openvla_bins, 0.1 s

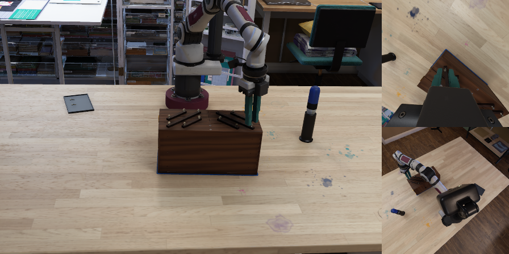R 177 -22 1364, 2 84 55, -81 33 -48, 16. Camera 808, 4 -88 -48

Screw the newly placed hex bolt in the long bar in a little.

128 127 128 124 120 126 51
